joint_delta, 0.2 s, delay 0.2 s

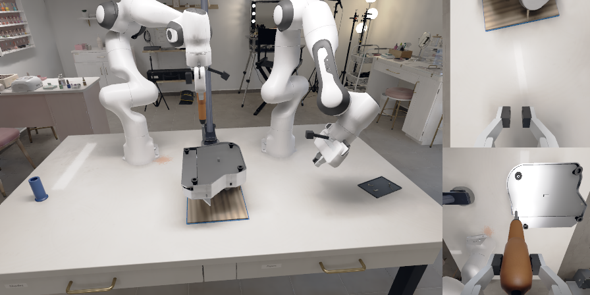R joints 21 -32 28 137 16 73 -49, 293 -34 395, 0 1 -100, 100 0 0, 35. L joints -28 -3 13 150 44 53 32, 448 386 167, 0 -56 -83, -99 14 -9, 15. Camera 1289 -27 695, -88 6 -47, 7 100 -2

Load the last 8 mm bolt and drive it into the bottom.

R500500500499500502500490 L462539457501380408471500
